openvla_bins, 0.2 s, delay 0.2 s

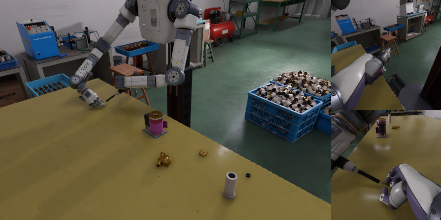R -396 -36 1485, 56 53 64, 46 44 -77, 4, tips 17 33 107, 18 61 108, 7 43 74, -10 40 66, -22 39 59. L -216 -128 1546, 39 52 76, 46 61 -65, 0, tips 66 -95 80, 22 -47 81, 5 -44 80, -12 -38 75, -29 -43 74. Base. Camera 712, -2 -86 -50

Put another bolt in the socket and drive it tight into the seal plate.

128 128 128 128 128 128 11 128 128 128 128 128 128 128 128 128 128 128 128 128 128 128 132 123 128 128 128 128 0 128 128 128 128 128 128 128 128 128 128 128 128 128 128 128 128 128 128
